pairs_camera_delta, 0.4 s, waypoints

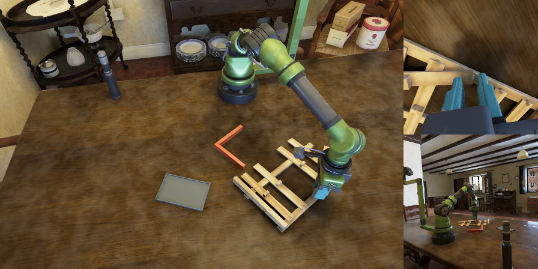R 335 158 786, 4 66 75, -24 73 -64, 22. Camera 1508, -4 -67 -74

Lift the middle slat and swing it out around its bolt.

position x=+0 y=+10 z=+9 rotation rx=-0.1 ry=+0.0 rz=+0.0
